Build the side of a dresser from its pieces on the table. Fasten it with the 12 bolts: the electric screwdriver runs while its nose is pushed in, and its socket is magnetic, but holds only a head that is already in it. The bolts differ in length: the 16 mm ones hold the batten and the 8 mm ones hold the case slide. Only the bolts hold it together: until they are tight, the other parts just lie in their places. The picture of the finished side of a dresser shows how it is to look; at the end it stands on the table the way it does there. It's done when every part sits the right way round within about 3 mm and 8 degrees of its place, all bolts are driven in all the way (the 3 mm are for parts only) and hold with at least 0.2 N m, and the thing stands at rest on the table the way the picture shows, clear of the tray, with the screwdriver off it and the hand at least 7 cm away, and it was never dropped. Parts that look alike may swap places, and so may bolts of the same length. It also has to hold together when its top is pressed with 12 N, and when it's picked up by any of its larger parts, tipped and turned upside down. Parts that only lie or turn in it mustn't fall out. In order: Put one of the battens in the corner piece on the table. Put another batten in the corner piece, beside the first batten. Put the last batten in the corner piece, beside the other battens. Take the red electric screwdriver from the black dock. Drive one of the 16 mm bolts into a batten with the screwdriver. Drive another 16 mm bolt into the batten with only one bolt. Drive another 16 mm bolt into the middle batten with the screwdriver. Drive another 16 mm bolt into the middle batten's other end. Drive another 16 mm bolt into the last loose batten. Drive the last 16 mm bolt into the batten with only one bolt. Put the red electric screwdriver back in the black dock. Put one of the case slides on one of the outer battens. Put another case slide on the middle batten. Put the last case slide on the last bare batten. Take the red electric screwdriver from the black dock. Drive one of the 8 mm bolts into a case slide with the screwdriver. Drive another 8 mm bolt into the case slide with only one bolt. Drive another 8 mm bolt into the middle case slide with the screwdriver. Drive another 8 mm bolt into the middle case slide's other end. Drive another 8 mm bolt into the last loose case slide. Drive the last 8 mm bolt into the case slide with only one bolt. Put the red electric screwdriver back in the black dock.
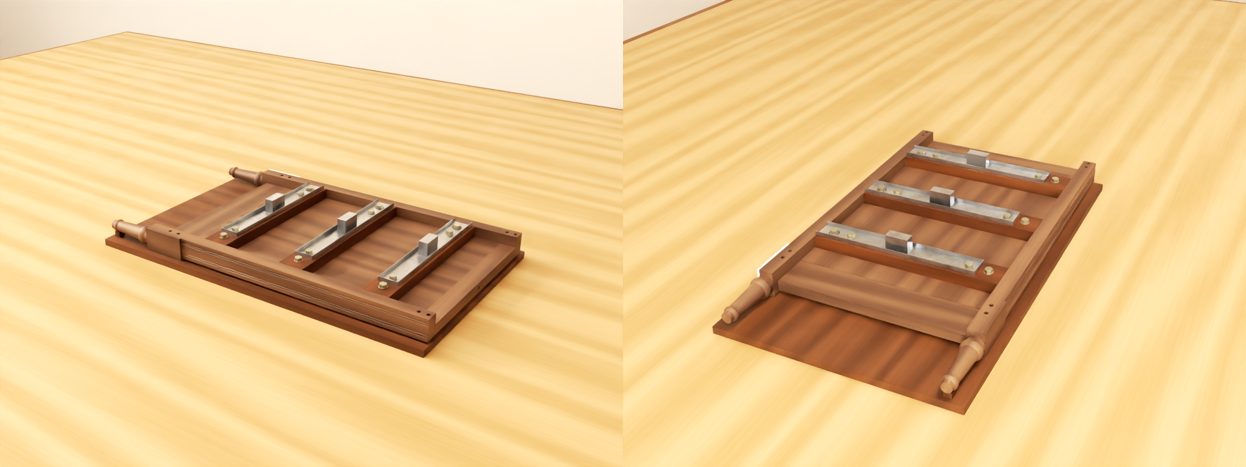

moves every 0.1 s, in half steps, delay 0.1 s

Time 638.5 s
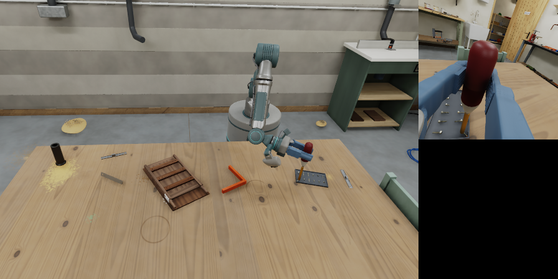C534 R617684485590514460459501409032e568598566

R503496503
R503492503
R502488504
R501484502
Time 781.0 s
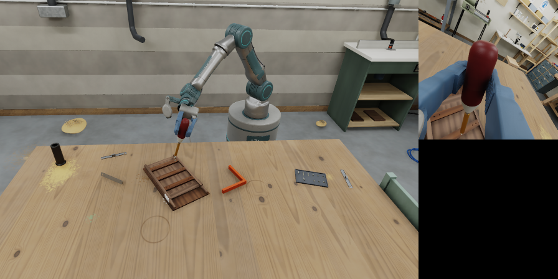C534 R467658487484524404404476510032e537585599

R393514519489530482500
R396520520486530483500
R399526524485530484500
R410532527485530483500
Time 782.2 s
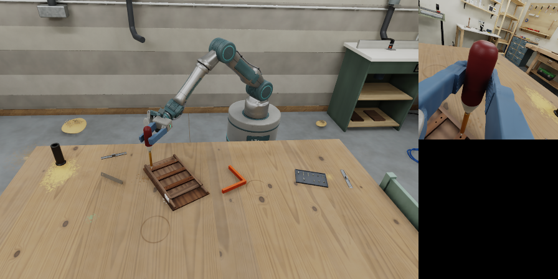C534 R429674495454515413412500547032e518602593

hold
hold
hold
hold
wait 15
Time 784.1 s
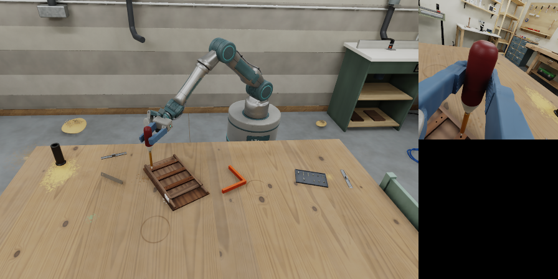C534 R429674495454515413411500547032e518602593

hold
hold
hold
hold
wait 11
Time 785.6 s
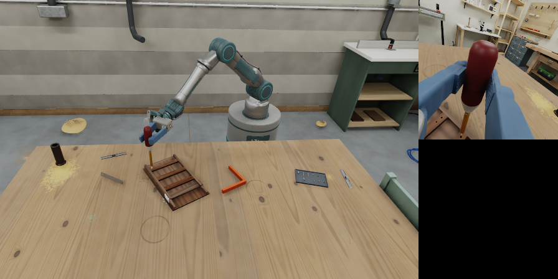C534 R429674495454515413411500547032e518602593

hold
hold
hold
hold
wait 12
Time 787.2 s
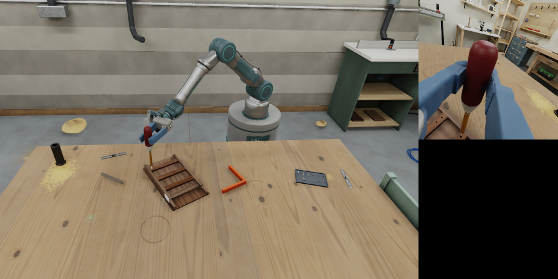C534 R429674495454515413411500547032e518602593

hold
hold
hold
hold
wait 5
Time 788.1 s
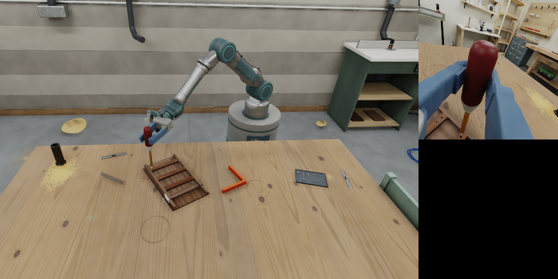C534 R429674495454515413411500547032e518602593

hold
hold
hold
hold
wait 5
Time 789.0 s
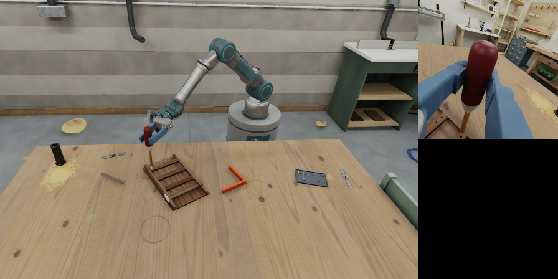C534 R429674495454515413411500547032e518602593

hold
hold
hold
hold
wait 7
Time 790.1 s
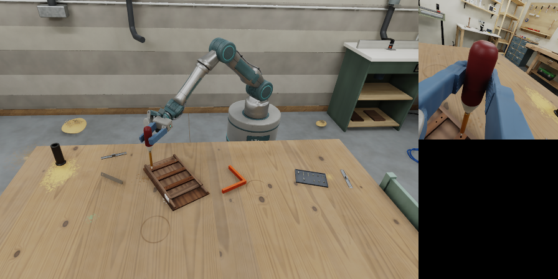C534 R429674495454515413411500547032e518602593

hold
hold
hold
hold
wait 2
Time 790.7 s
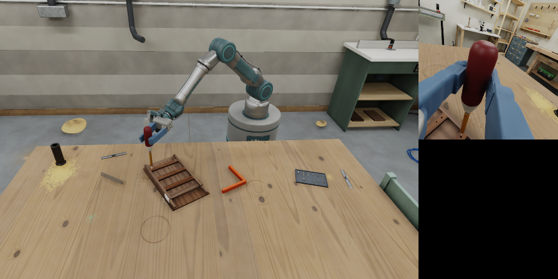C534 R429674495454515413411500547032e518602593

hold
hold
hold
hold
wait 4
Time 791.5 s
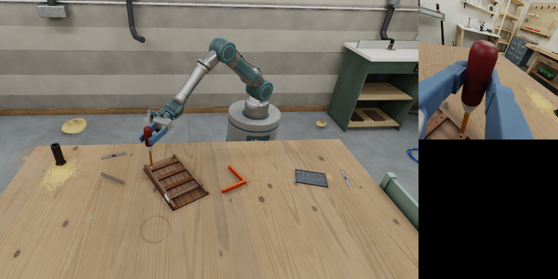C534 R429674495454515413411500547032e518602593

hold
hold
R502496504
R504498507
R505500509
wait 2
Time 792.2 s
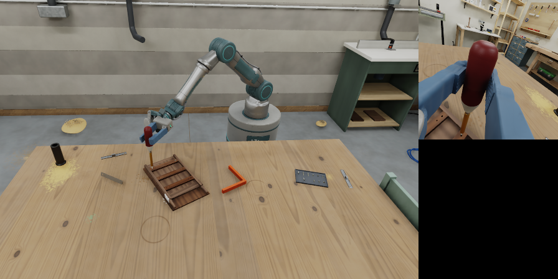C534 R430675496454515413412500547032e518602593

hold
hold
hold
hold
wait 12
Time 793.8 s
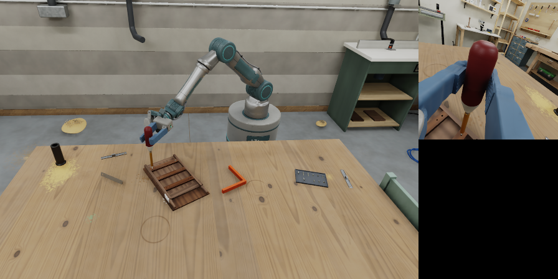C534 R429675496454515413411500547032e518602593

hold
R501496502
R501498502
hold
R502498504
R502500504
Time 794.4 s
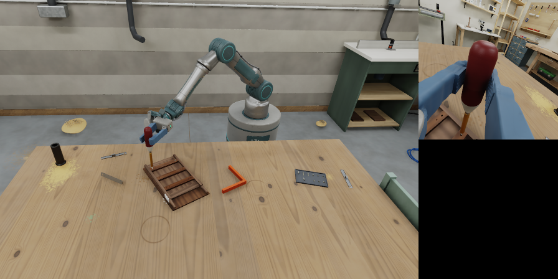C534 R429675496454515413411500547032e518602593

hold
hold
R503496501
R502498504
R502500504
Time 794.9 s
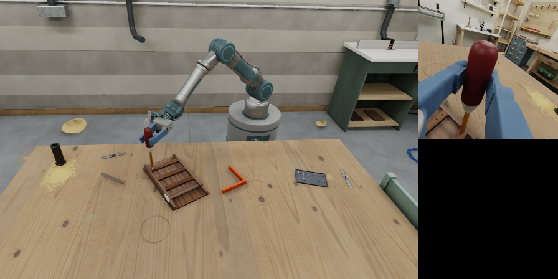C534 R429676496454515413411500547032e518602593

R502500504
R503502501
R503502501
R501500502
